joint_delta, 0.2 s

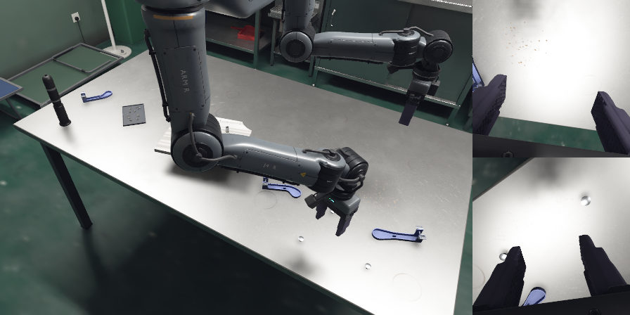R joints 1 7 -39 79 -22 -74 -9, 326 -46 147, 1 0 -100, -94 35 -1, 60. L joints -3 -1 16 103 0 -100 -17, 399 352 296, 0 0 -100, 0 100 0, 94. Torso joints 732. Base. Camera 396 -662 900, -38 63 -68, 85 52 1

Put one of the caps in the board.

R502535424486486551458500 B500500500
